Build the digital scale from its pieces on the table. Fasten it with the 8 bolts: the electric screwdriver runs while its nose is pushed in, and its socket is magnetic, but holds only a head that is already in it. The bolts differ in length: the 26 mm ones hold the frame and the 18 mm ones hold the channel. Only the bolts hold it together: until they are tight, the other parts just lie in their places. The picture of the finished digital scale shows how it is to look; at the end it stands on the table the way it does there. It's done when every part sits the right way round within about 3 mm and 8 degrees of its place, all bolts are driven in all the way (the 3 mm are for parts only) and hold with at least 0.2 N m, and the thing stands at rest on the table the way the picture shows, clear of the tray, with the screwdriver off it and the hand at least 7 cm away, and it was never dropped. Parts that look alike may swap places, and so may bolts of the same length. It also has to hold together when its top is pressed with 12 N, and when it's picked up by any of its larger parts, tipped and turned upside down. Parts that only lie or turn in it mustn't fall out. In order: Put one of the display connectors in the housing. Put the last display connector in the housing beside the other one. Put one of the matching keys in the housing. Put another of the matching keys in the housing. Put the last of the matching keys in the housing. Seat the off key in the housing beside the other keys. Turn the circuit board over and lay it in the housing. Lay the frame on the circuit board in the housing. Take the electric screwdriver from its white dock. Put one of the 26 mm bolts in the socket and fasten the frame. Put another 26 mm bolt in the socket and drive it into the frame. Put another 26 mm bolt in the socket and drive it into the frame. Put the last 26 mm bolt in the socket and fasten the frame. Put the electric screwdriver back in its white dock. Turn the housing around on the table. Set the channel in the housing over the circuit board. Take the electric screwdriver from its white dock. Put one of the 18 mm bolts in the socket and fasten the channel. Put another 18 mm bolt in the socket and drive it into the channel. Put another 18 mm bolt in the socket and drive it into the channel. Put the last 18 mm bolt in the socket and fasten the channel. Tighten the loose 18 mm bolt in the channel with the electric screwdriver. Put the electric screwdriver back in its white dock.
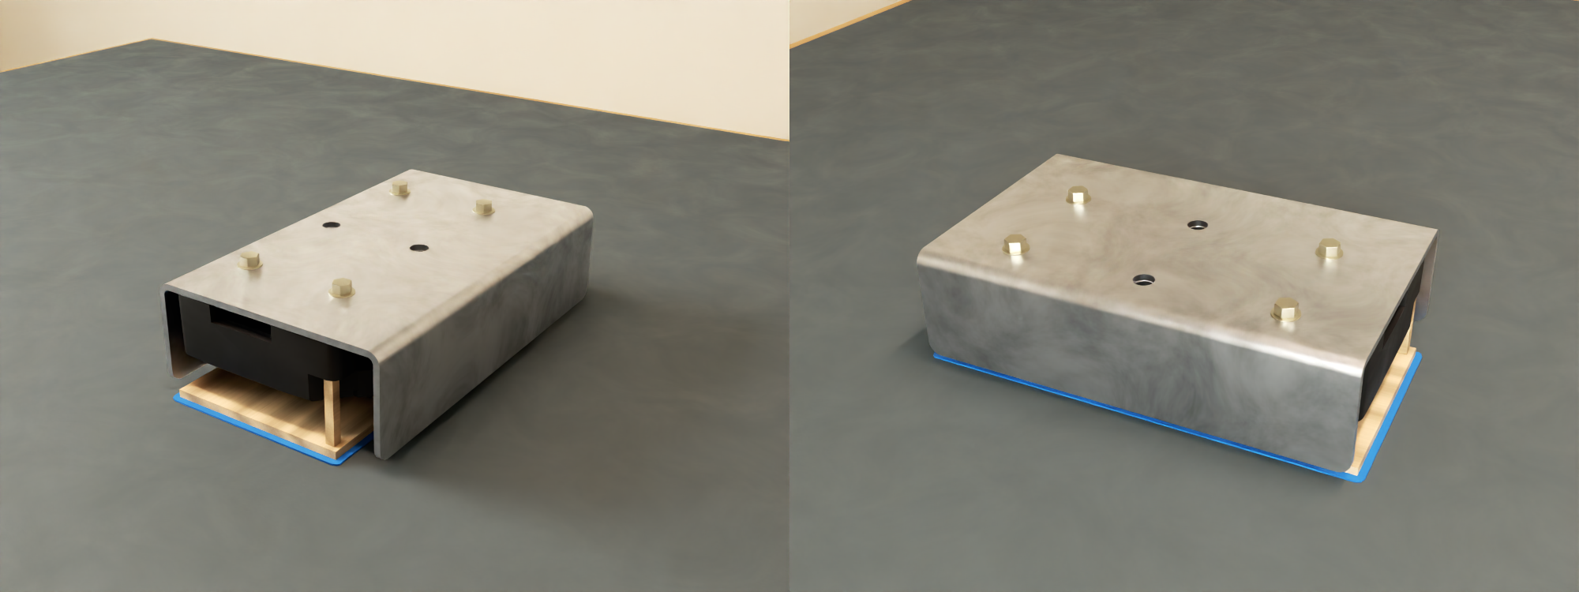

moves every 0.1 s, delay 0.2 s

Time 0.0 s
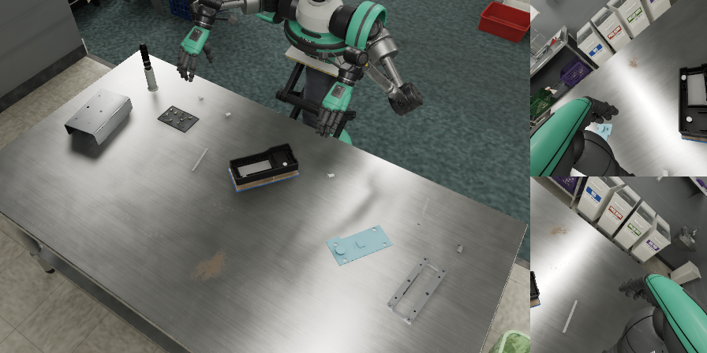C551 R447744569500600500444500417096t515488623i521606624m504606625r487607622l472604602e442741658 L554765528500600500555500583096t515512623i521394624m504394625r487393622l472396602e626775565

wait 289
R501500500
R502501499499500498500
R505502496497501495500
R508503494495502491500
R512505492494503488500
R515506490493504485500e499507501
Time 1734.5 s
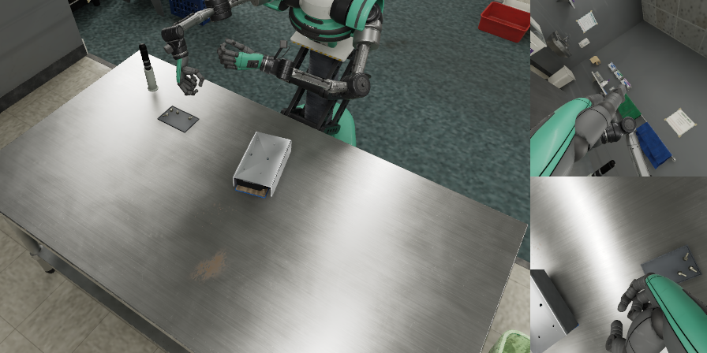C551 R436785595579554471440577477005t518533606i518562608m506544574r490540566l479539560e445758693 L465740605437482575574513566000t564404580i523420605m505416611r486422605l468431591e580794612

B501432501
B501432501
B501432501
B501433501
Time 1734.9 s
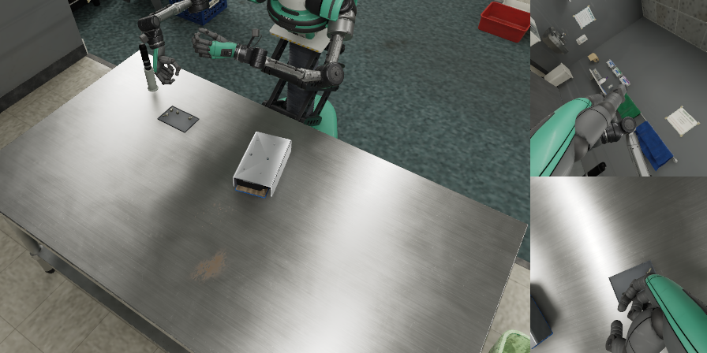C551 R412784611579553471440577477005t518533606i518562608m506544574r490540566l479539560e421758709 L441740622436482575574513566000t564404580i523420605m505416611r486422605l468431591e556794628

B500435501
B500437501
B501439501
B501442502
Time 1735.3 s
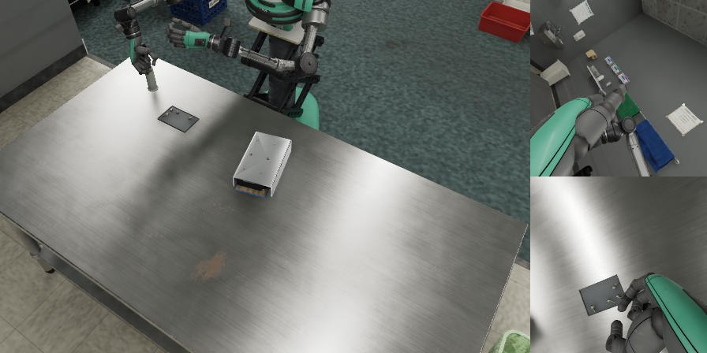C551 R388785626580553472440577476005t518533606i518562608m506544574r490540566l479539560e397758724 L416740637436482575574513566000t564404580i523420605m505416611r486422605l468431591e532794644

B500446501
B500451501
B501455501
B501460501
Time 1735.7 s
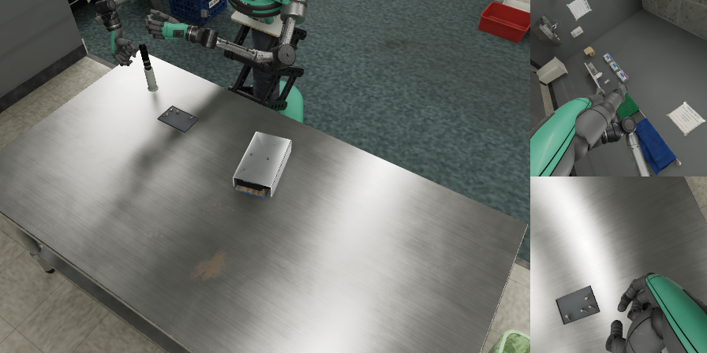C551 R367785640580553472440577476005t518533606i518562608m506544574r490540566l479539560e377758737 L396740651436482574574513566000t564404580i523420605m505416611r486422605l468431591e512794658

B500465501
B500471500
B500477500
B500483500
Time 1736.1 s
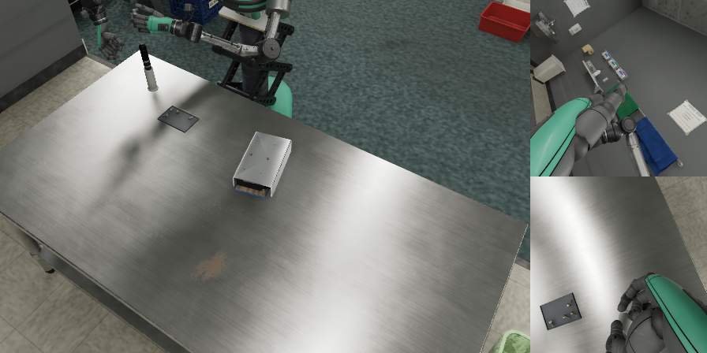C551 R353785648580553472441577476005t518533606i518562608m506544574r490540566l479539560e364758745 L382740660436482574573513567000t564404580i523420605m505416611r486422605l468431591e499794666

B500489501
hold
hold
hold
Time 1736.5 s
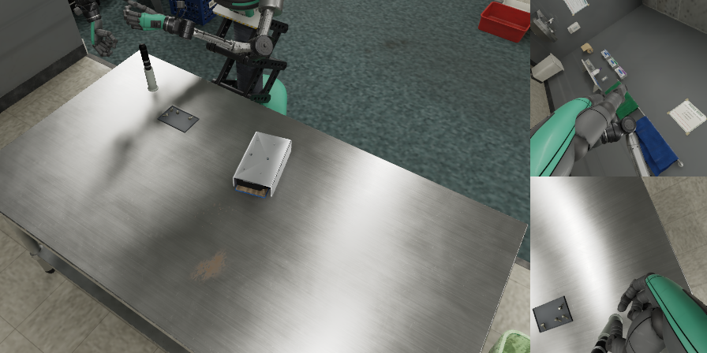C551 R348785652580553472441577476005t518533606i518562608m506544574r490540566l479539560e359758748 L377740663435482574573513567000t564404580i523420605m505416611r486422605l468431591e495794669

hold
hold
hold
hold
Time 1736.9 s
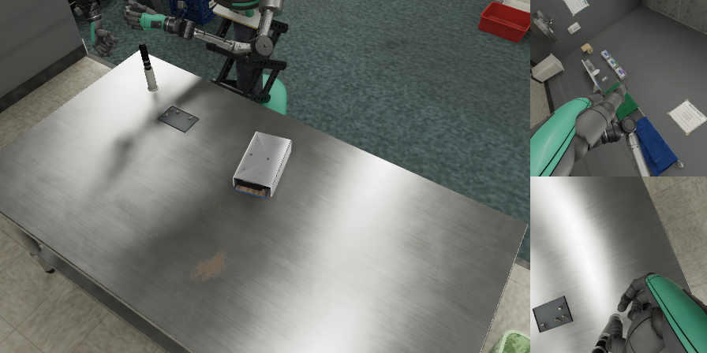C551 R349785652580553472440577476005t518533606i518562608m506544574r490540566l479539560e359758748 L377740663435482574573513567000t564404580i523420605m505416611r486422605l468431591e495794669

hold
hold
hold
hold
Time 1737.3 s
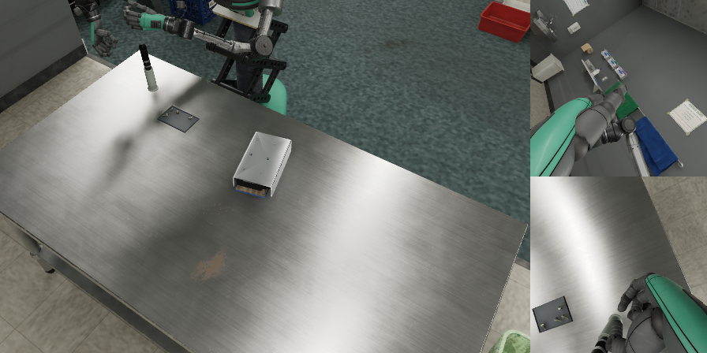C551 R349785652580553472440577476005t518533606i518562608m506544574r490540566l479539560e359758748 L377740663435482574573513567000t564404580i523420605m505416611r486422605l468431591e495794669

hold
R500501500 L500501500
R500507500 L500507500
R501514500 L501514500
R500521500 L501521500
R500523500 L500524501
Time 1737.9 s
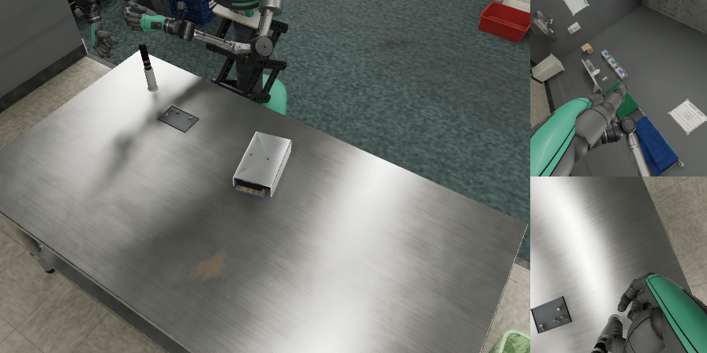C551 R349788651580553472440577476005t518533606i518562608m506544574r490540566l479539560e359759748 L377743663435482574573513567000t564404580i523420605m505416611r486422605l468431591e496796670

R501520500 L499521501
R501514500 L500514500
L500506500
R500501500
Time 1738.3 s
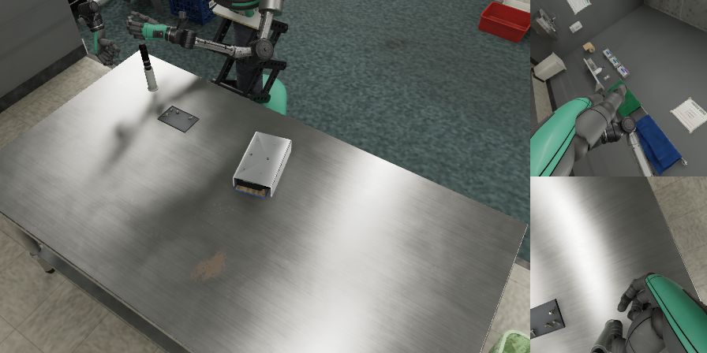C551 R349797651580553472440577476005t518533606i518562608m506544574r490540566l479539560e359764749 L377752663435482574573513567000t564404580i523420605m505416611r486422605l468431591e496801674

hold
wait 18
L499502502
L494507505500501500500
L489513507
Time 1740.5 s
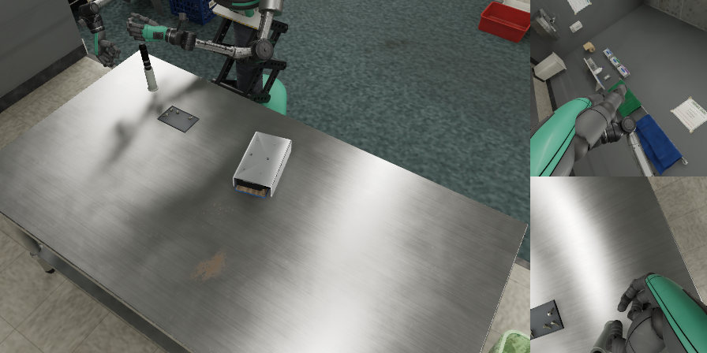C551 R349797651580553472440577476005t518533606i518562608m506544574r490540566l479539560e359764749 L377752663435482574573513567000t564404580i523420605m505416611r486422605l468431591e496802674

L487518508500501500500
L489522508500501500500
L495524505
L499525501
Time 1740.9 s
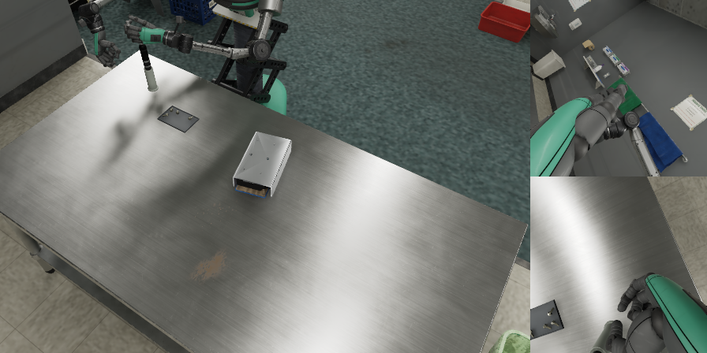C551 R349797651580553472440577476005t518533606i518562608m506544574r490540566l479539560e359764749 L372759666437482575574513566000t564404580i523420605m505416611r486422605l468431591e492805678

L501525500
L501525500
L500525501e500508509
L499523501
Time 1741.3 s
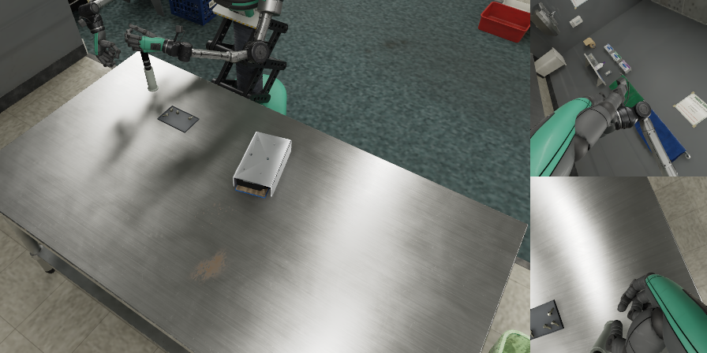C551 R349797651580553472440577476005t518533606i518562608m506544574r490540566l479539560e359764749 L372770666437482575574513566000t564404580i523420605m505416611r486422605l468431591e492810683

L499521501
L500516500
L500508500
hold
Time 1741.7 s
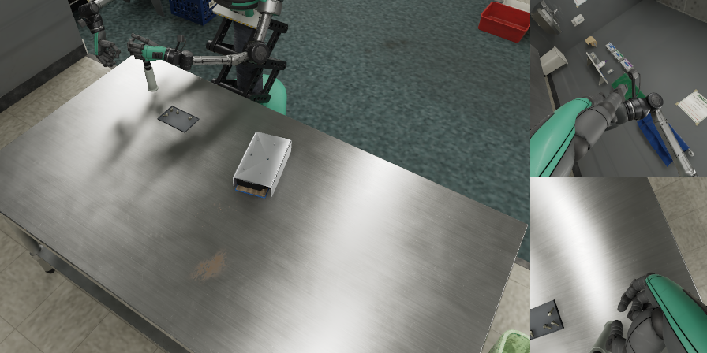C551 R349797651580553472440577476005t518533606i518562608m506544574r490540566l479539560e359764749 L371780667437482575574513566000t564404580i523420605m505416611r486422605l468431591e491813687

hold
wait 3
L500501500
L500503500
L501505500
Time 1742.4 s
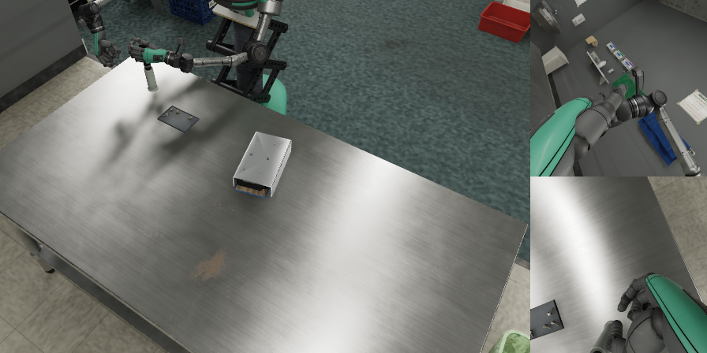C551 R349797651580553472440577476005t518533606i518562608m506544574r490540566l479539560e359764749 L371781667437482575574513566000t564404580i523420605m505416611r486422605l468431591e491813687

L501505500
L501504500
hold
hold
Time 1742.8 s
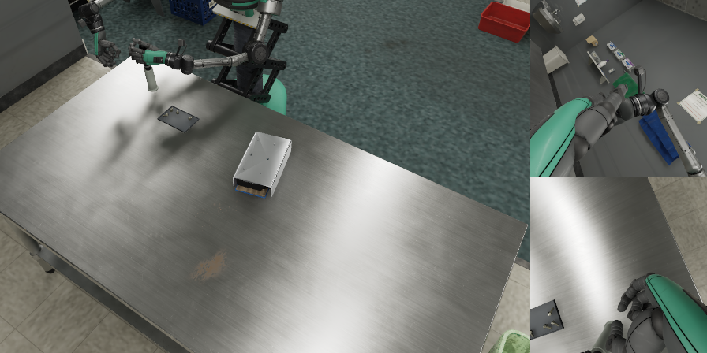C551 R349797651580553472440577476005t518533606i518562608m506544574r490540566l479539560e359764749 L372783666437482575574513566000t564404580i523420605m505416611r486422605l468431591e491813688

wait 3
Li500509496m500511495r501510495l501508496
Li500513493m500515493r501514492l502511493
Li500512492m500514492r501513492l501510493
Li500510491m500512490r501511490l501508492
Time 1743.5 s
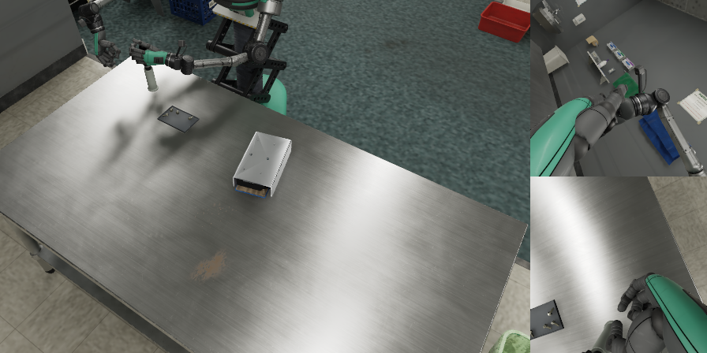C551 R349797651580553472440577476005t518533606i518562608m506544574r490540566l479539560e359764749 L372783666437482575574513566000t564404580i523428601m505426606r487431600l469438587e491813688

Li500509491m500510490r500509490l501507491
Li500508490m500509489r500508489l500500501
Li500507490m500507489r500506489
Li500501499m500507489r500506489
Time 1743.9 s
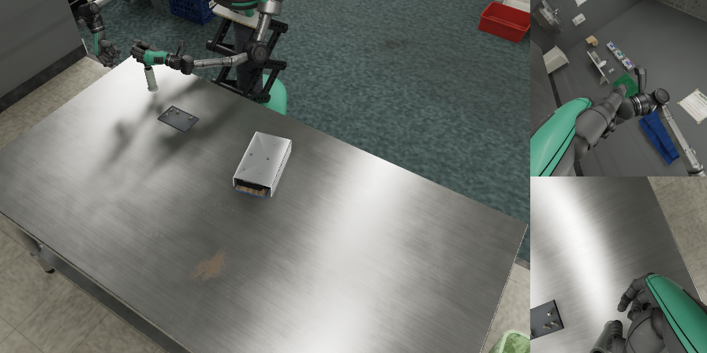C551 R349797651580553472440577476005t518533606i518562608m506544574r490540566l479539560e359764749 L371783667437482575574513565000t565404580i523441589m505440593r487444587l471446580e491813688

Li500499502m500507488r500504494
L501500500i500500499m500505493r500500499l500501499
Li500501499m500500499r500500499
Li500501498m500501498r500501499l500502498
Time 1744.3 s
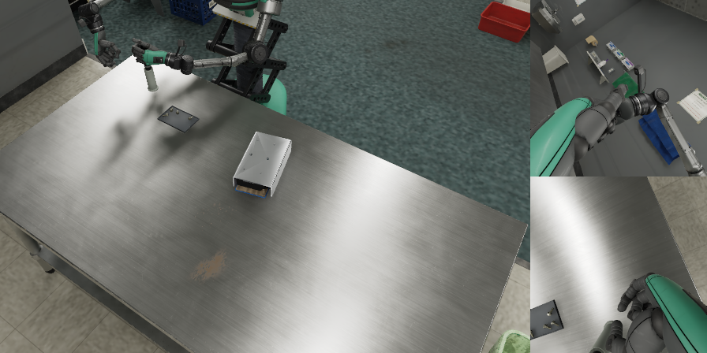C551 R349797651580553472440577476005t518533606i518562608m506544574r490540566l479539560e359764749 L371783667437482575575513565000t565404580i522442588m505447583r488449581l470444583e491813688

Li500502497r500501498l500502498
Lm500501497l500502498
Li500502497m500501497r500501497l501502498
Li501502497m500501497l501502498
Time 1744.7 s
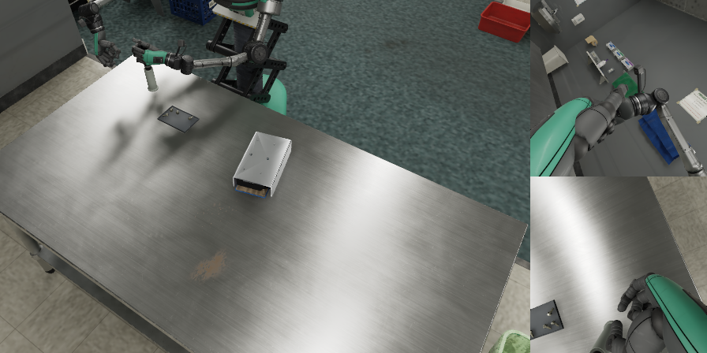C551 R349797651580553472440577476005t518533606i518562608m506544574r490540566l479539560e359764749 L371783667437482576575513565000t565404580i522443586m505447584r488449581l470446581e491813688

hold
Lr500501497l500501499
Lm500501497l500501499
hold
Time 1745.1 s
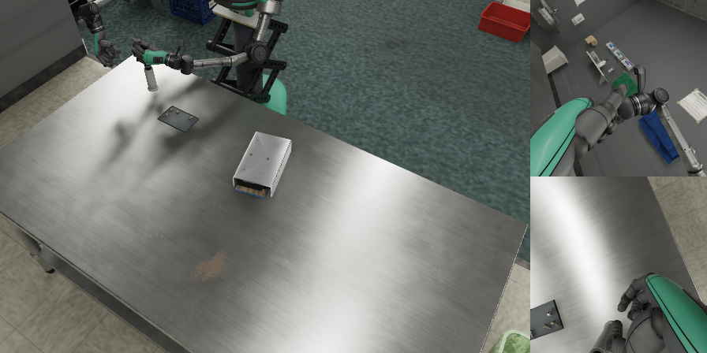C551 R349797651580553472440577476005t518533606i518562608m506544574r490540566l479539560e359764749 L371783667437482576575513565000t565404580i524444586m505447583r488450581l471448579e491813688

Lr500501497l500501499
Lm500501497
Li499502497l500501499
Lr500501497
Lm500501497
Li500502497l500501499
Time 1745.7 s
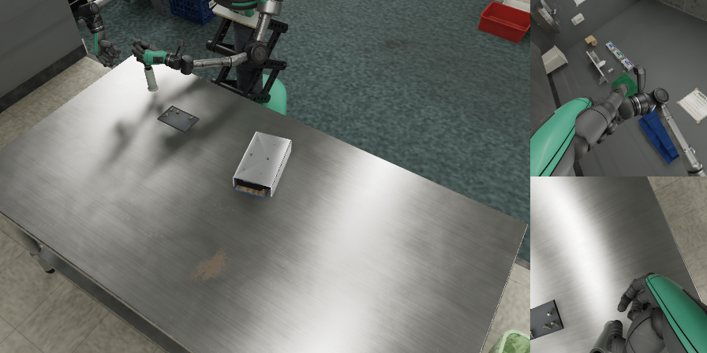C551 R349797651580553472440577476005t518533606i518562608m506544574r490540566l479539560e359764749 L371783667437482576575513565000t565404580i522444585m505448583r488450580l471449578e490813688

Lm500501497r500501497
hold
hold
Lm500501497r500501497l500501499
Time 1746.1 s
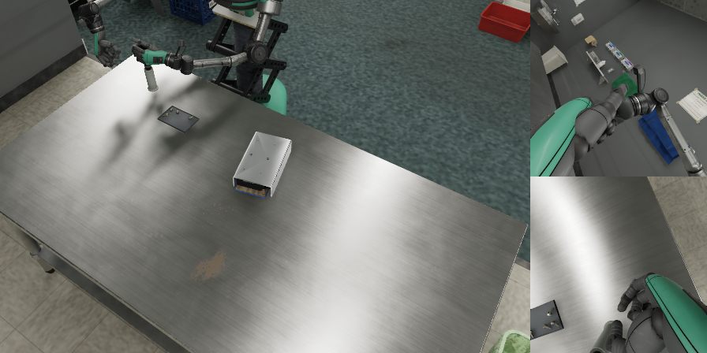C551 R349797651580553472440577476005t518533606i518562608m506544574r490540566l479539560e359764749 L371783667437482576575513565000t566405580i522445585m505448583r488451580l471449578e490813688

hold
L502498499i500502497
L502490498m500501497r500501497
L501481498
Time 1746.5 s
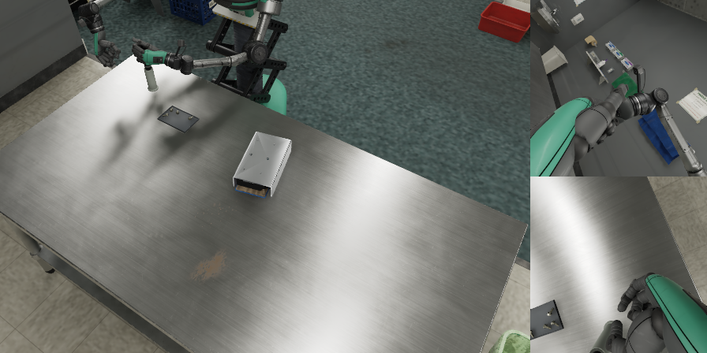C551 R349797651580553472440577476005t518533606i518562608m506544574r490540566l479539560e359764749 L371783667437482576575513565000t566405580i522445585m505449583r488451580l470450578e490813688

L501474499i500502497m500501497r500501497
R501499501 L501471500l500501499
L500471500m500501497r500501497e502488485
L500471500i500502497m500501497
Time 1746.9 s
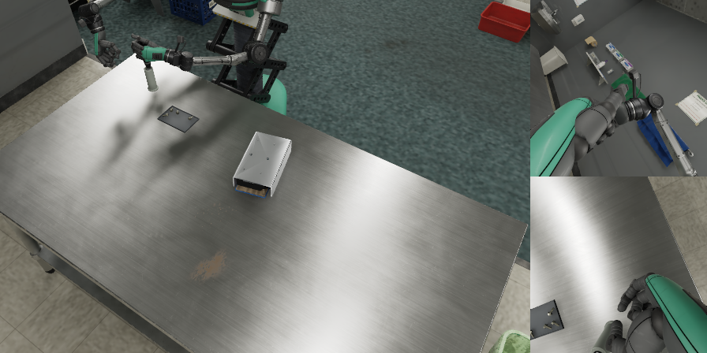C551 R349797651580553472440577476005t518533606i518562608m506544574r490540566l479539560e359764749 L372775666437481575574513566000t566405580i522447584m505450582r488452579l470450577e491810684

L499472499r500501497l501501499
L498471500m500501497
L498471500i500501496
L499473499m500501496r500501497l500501499
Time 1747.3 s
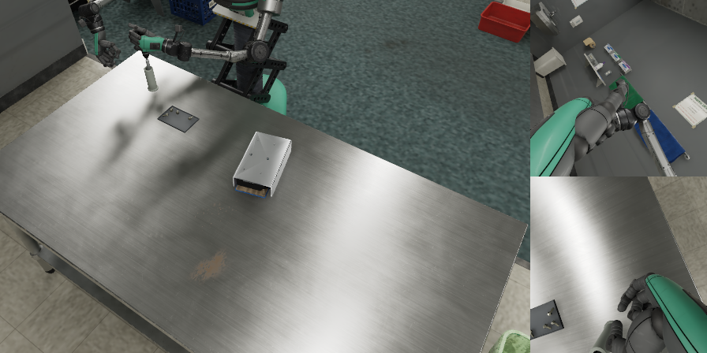C551 R349797651580553472440577476005t518533606i518562608m506544574r490540566l479539560e359764749 L371763666437481575574513566000t566405580i522448584m505451581r488454578l471452577e491805679

L500477499i500501496
L501482499
L501490500i500501497m500501497r500501497l500501499
L500496500
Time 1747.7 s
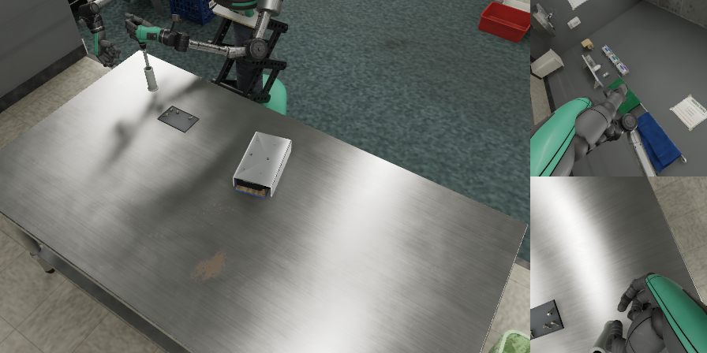C551 R349797651580553472440577476005t518533606i518562608m506544574r490540566l479539560e359764749 L370752665437481575575513565000t566405580i522449582m505452580r488455578l471452576e490800675

Li500501497m500501497
Li500501497m500501496r500500497l500501499
hold
Li500501497r500500497
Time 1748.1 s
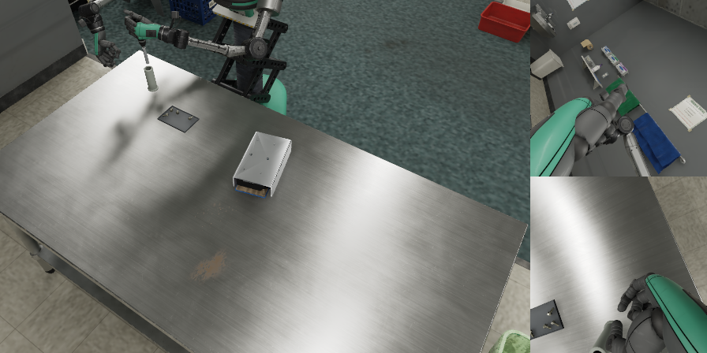C551 R349797651580553472440577476005t518533606i518562608m506544574r490540566l479539560e359764749 L370751665437481575574513566000t566405580i522450582m505453580r488456577l471453576e489800675

Lm500501496l500501499
Li500501497r500500497
hold
Li500501497r500500497l500501498
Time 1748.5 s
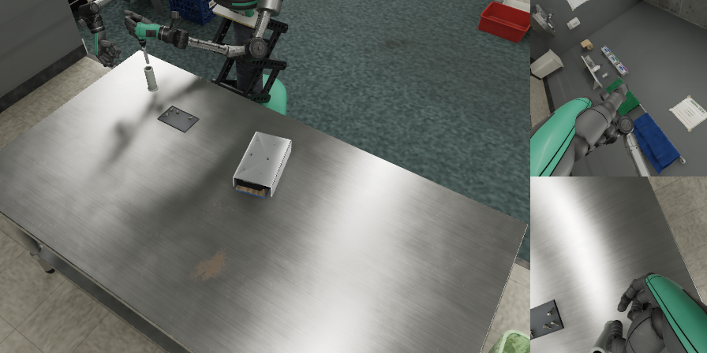C551 R349797651580553472440577476005t518533606i518562608m506544574r490540566l479539560e359764749 L370751665437481575574513566000t566405580i522450581m505454579r488456576l471454575e489800675

Lm500501496
Li500501497
Lr500500497
Li500501497
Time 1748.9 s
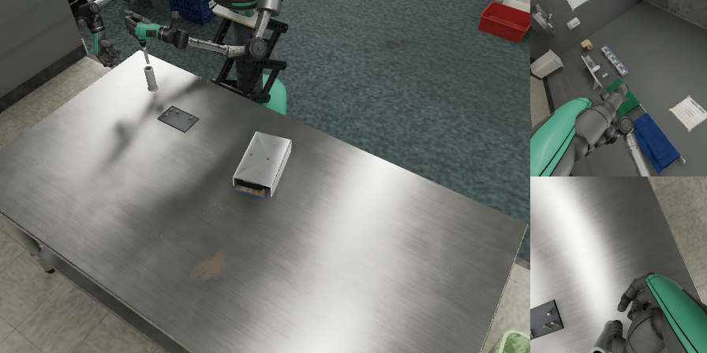C551 R349797651580553472440577476005t518533606i518562608m506544574r490540566l479539560e359764749 L370751665437481575574513566000t566405580i522451581m505455578r488457576l471455575e489800675

hold
Li500501497r500500496
hold
Li500501497
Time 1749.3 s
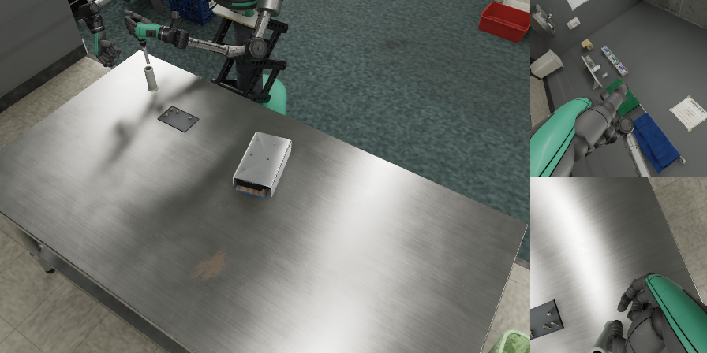C551 R349797651580553472440577476005t518533606i518562608m506544574r490540566l479539560e359764749 L370751665437481575574513566000t566405580i522451581m505455578r488457576l471455575e489800675

Lr500500496
hold
Li500501497
Ll500501499
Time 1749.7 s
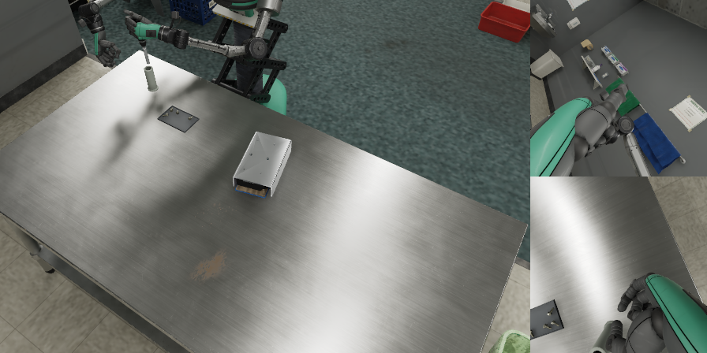C551 R349797651580553472440577476005t518533606i518562608m506544574r490540566l479539560e359764749 L370751665437481575574513566000t566405580i522452580m505455578r488458575l471456574e489800675

hold
Lr500500496
Lm500500496l501501498
hold
